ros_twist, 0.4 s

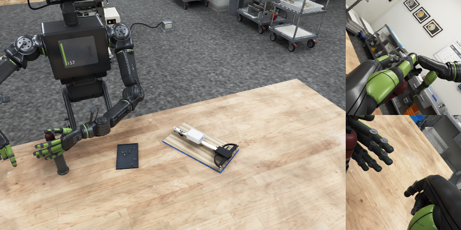R 541 -341 170, 0 0 -100, 91 42 0, 57, tips 15 -2 125, 15 96 126, 6 43 74, -10 41 66, -22 39 59. L 491 -210 189, -42 -90 9, -91 42 -4, 33, tips 69 -88 87, 32 -131 109, 6 -140 115, -21 -128 114, -46 -111 95. Base. Camera 1400 -60 907, -72 31 -62, 38 92 1

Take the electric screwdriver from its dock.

right_twist: {linear: {x: 0.000, y: 0.000, z: 0.000}, angular: {x: 0.00, y: 0.00, z: 0.00}}
right_gripper: {position: 0.057}
right_thumb: {thumb_x: 0.000, thumb_y: 0.000, thumb_z: 0.000}
right_index: {index_x: 0.000, index_y: 0.000, index_z: 0.000}
right_middle: {middle_x: 0.000, middle_y: 0.000, middle_z: 0.000}
right_ring: {ring_x: 0.000, ring_y: 0.000, ring_z: 0.000}
right_little: {little_x: 0.000, little_y: 0.000, little_z: 0.000}
left_twist: {linear: {x: -0.013, y: -0.012, z: 0.000}, angular: {x: 0.00, y: 0.00, z: 0.00}}
left_gripper: {position: 0.033}
left_thumb: {thumb_x: 0.000, thumb_y: 0.000, thumb_z: 0.000}
left_index: {index_x: 0.000, index_y: 0.000, index_z: 0.000}
left_middle: {middle_x: 0.000, middle_y: 0.000, middle_z: 0.000}
left_ring: {ring_x: 0.000, ring_y: 0.000, ring_z: 0.000}
left_little: {little_x: 0.000, little_y: 0.000, little_z: 0.000}
cmd_vel: {linear: {x: 0.000, y: 0.000}, angular: {z: 0.000}}
